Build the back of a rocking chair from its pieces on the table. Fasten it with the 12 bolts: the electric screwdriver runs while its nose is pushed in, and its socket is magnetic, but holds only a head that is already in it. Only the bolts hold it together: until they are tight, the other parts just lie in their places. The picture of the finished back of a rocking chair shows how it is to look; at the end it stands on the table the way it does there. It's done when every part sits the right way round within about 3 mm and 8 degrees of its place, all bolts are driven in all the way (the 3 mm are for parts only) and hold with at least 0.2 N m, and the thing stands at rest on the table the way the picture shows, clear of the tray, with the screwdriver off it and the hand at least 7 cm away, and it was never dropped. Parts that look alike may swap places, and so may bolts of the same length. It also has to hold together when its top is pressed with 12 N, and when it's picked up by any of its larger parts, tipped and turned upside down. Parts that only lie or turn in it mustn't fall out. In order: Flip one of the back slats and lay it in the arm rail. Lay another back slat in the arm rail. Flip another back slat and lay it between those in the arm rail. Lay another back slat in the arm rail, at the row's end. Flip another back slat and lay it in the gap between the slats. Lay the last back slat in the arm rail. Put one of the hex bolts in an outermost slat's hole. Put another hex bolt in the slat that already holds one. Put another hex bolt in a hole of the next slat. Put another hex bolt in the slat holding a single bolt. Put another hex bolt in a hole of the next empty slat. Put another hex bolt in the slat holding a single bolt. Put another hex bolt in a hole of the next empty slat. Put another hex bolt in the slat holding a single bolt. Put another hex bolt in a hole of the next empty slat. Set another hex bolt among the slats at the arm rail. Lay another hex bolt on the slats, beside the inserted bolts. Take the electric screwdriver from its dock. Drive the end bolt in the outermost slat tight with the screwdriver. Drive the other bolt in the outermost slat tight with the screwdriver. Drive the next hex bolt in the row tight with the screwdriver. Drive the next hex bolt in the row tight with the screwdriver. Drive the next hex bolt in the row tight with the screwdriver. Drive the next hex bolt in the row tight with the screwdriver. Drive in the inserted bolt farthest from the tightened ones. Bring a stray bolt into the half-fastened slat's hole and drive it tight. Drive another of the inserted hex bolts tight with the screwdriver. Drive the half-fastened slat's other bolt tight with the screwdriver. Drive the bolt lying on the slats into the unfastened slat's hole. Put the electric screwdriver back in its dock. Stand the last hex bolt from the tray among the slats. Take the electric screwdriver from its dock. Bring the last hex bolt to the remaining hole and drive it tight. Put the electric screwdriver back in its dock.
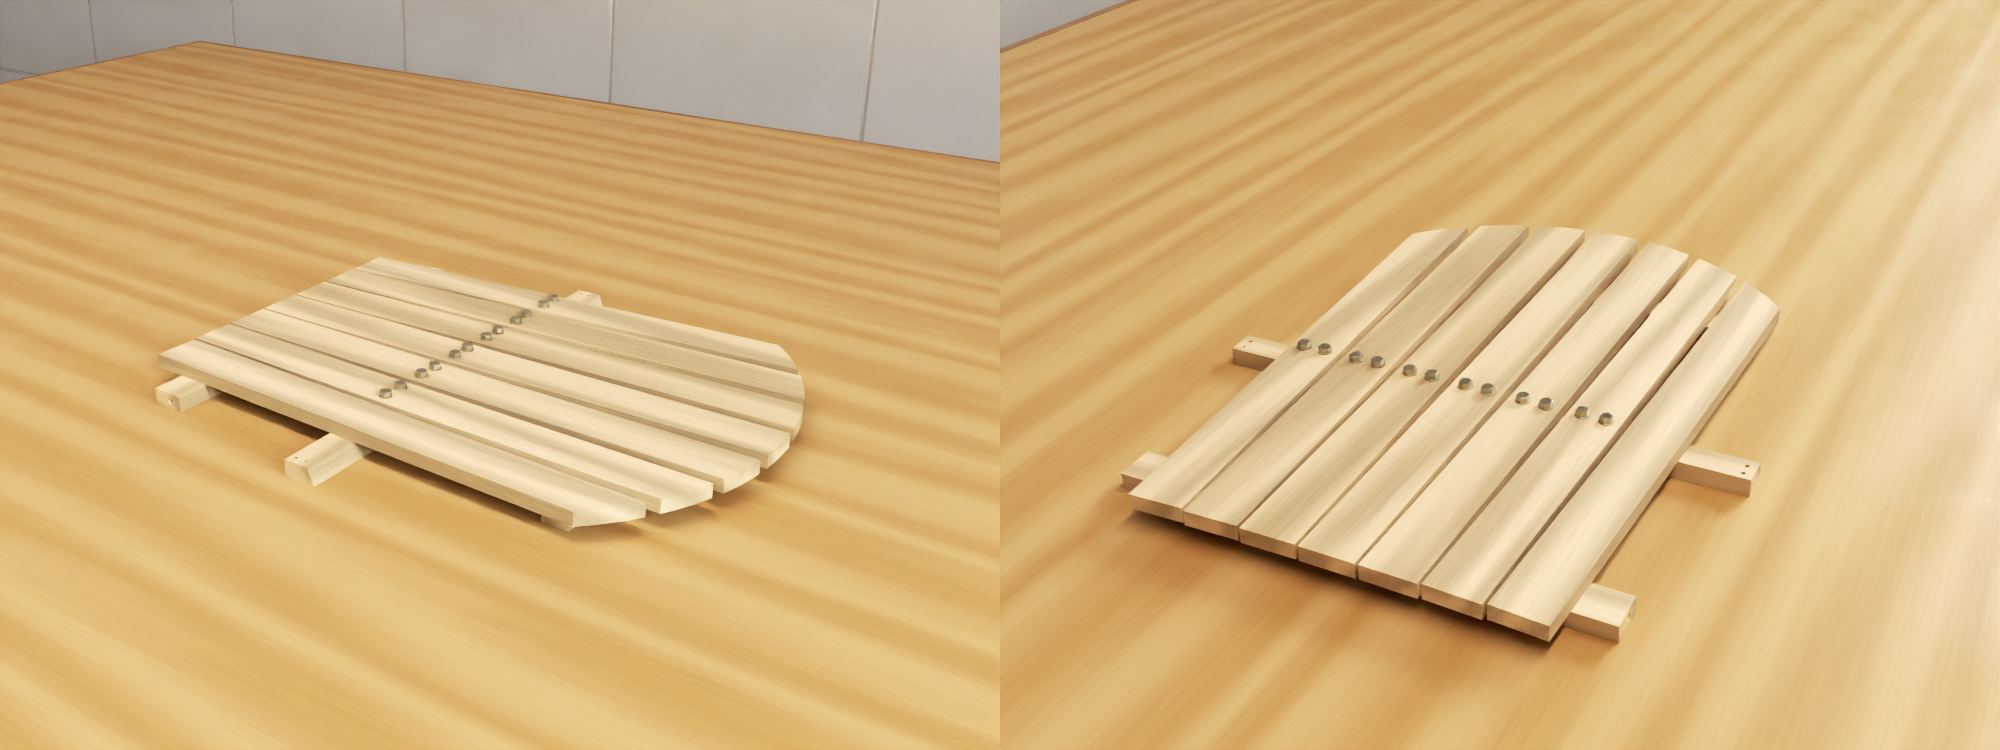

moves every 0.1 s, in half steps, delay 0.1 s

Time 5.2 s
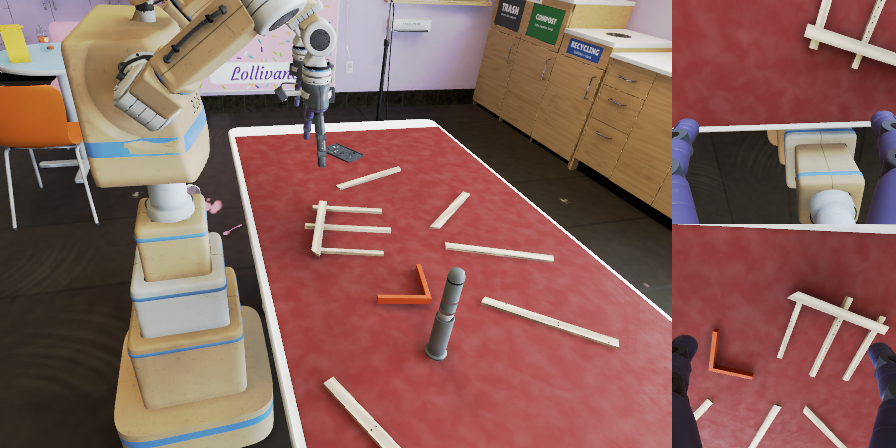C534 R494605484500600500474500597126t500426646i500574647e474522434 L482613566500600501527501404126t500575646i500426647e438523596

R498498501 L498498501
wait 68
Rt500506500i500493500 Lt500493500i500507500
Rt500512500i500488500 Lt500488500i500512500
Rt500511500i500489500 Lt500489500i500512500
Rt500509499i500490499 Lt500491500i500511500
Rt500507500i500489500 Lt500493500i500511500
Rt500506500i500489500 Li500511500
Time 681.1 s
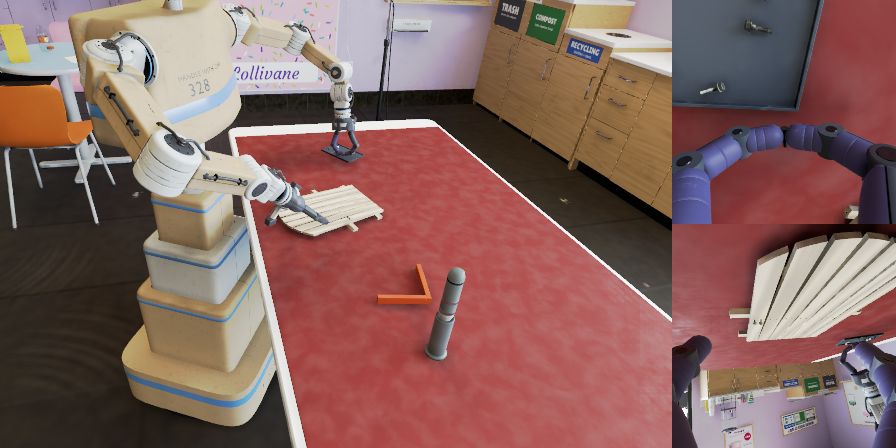C534 R491662511542565564428481566110t500436646i500563647e430591427 L520682639513597479586479454001t500509630i500492631e468586671

L497494464483458504500
L497494464482458506500
L497492464482460506500
L497492464482460506500
L497494464480460507500
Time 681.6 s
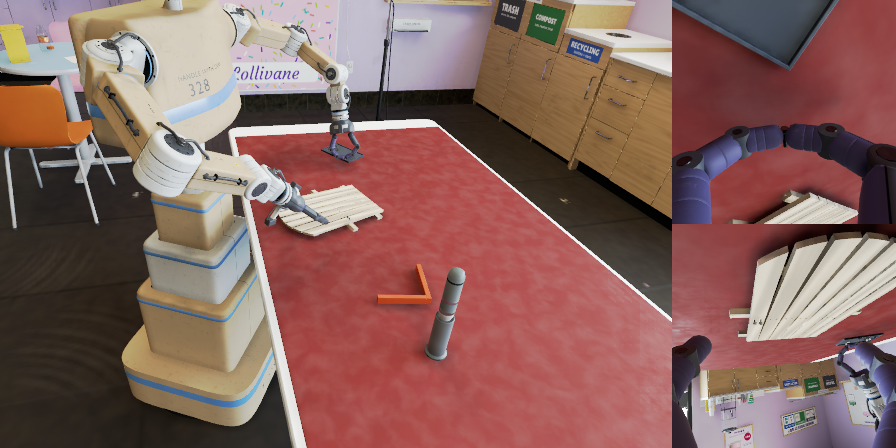C534 R491662511542565564428481566110t500436646i500563647e430591427 L521681629518594470598479494001t500509630i500492631e466587673

L495494464479460509500e498504500
L497494462479460509500
L497494462479460509500
L495494462479460511500
L497492464479462511500
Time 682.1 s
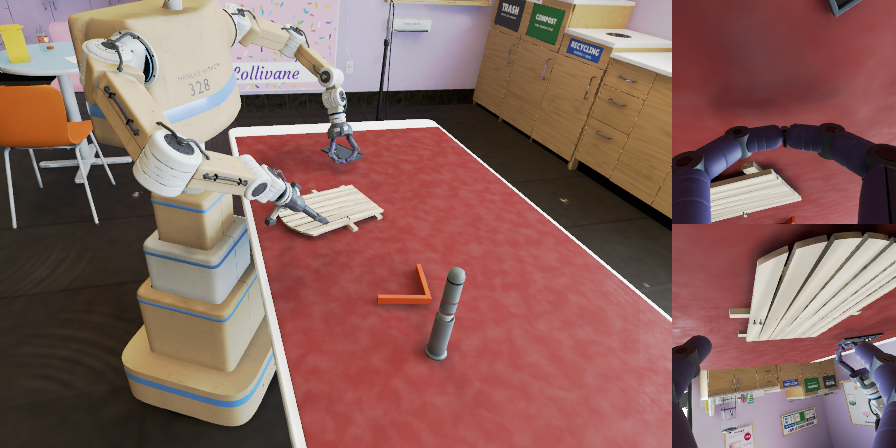C534 R491662511542565564428481566110t500436646i500563647e430591427 L521680621523590462595488529001t500509630i500492631e464589673

L497494464479462511500i500508495
L497496464476464513500
L497496462476464513500
L499494463476464514500
L497494464478464515500
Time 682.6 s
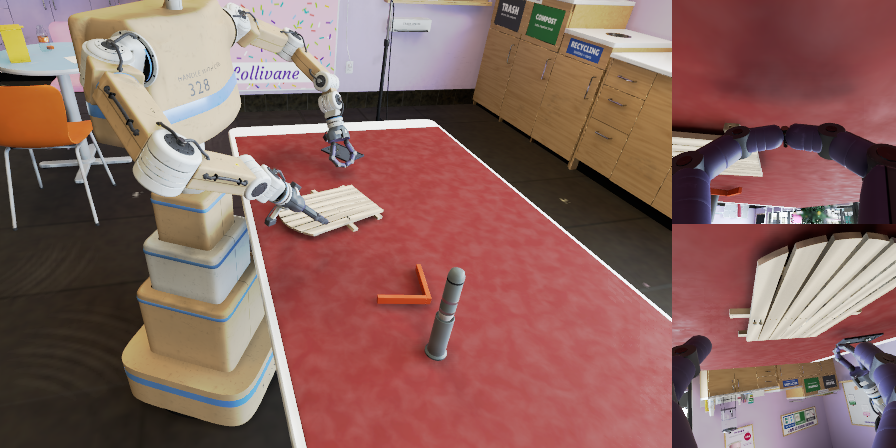C534 R491662511542565564428481566110t500436646i500563647e430591427 L521680610529583453577509563001t500509630i500492631e463592673

L497492462476464514500
L497492462475466516500
L497492464475466516500
L497492464475466516500
L495494462473468518500
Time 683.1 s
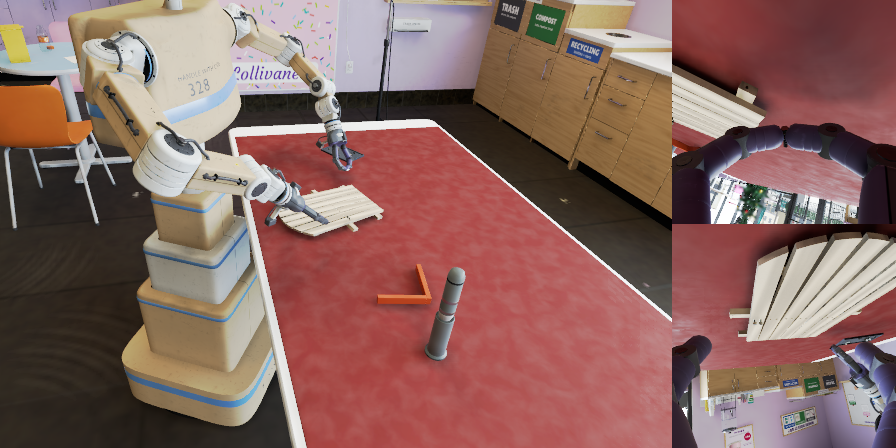C534 R491662511542565564428481566110t500436646i500563647e430591427 L521678601533577445550535579001t500509630i500492631e461596672

L495496462473468518500
L495494464473468518500i500507496
L495492464472470520500e501518490
L495494464472470520500
L497494464474470520500
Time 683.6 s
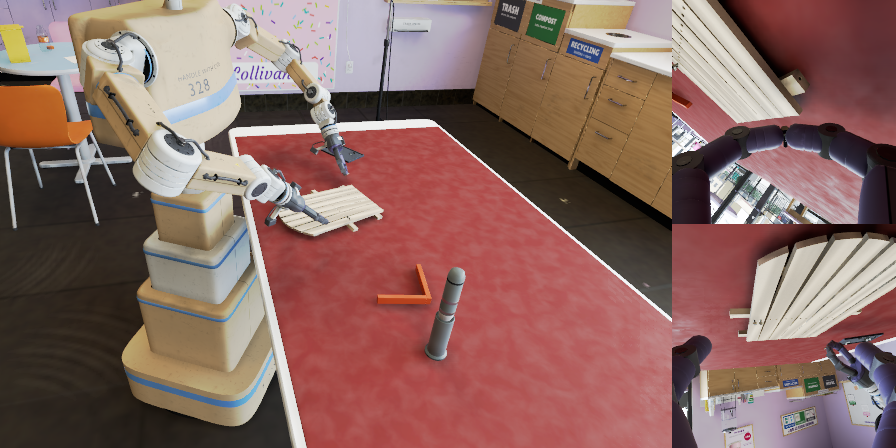C534 R491662511542565564428481566110t500436646i500563647e430591427 L520678592538569439521558579001t500509630i500492631e460601670

L497496464472472522500
L497496464472474522500
L497494462472472522500
L497494464472474522500
L496494466471474524500
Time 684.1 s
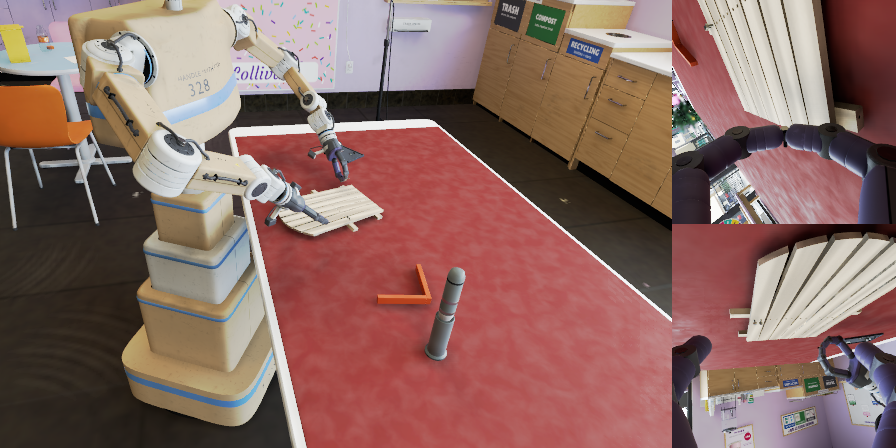C534 R491662511542565564428481566110t500436646i500563647e430591427 L520677581542560432484579560001t500509630i500492631e458608666

L494494466469476525500
L496494466469476523500
L497494464471478524500
L499492463471478526500
L499494465469478525500
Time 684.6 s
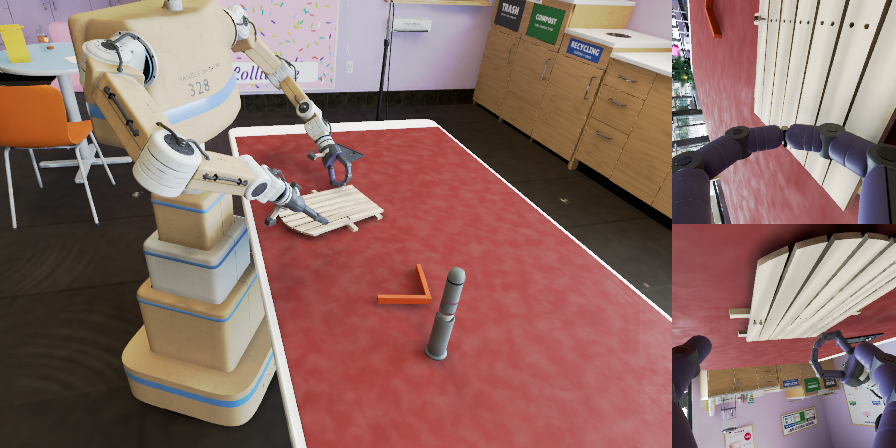C534 R491662511542565564428481566110t500436646i500563647e430591427 L519676571545551427455584530001t500509630i500492631e456615662

L499494465469480525500
L497494462468480527500
L495494462468480527500
L495494464468482527500
L496494466468484527500e495522470
